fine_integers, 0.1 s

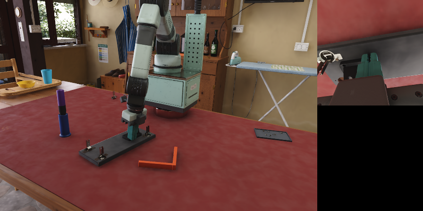R 425 43 800, -3 -16 -99, 99 -15 -1, 4. Camera 1125 572 1240, -82 -47 -33, -51 86 2
42469,4329,80048,23017,19809,-1938,436

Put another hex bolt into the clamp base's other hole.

42511,4276,80134,23201,19902,-1647,0
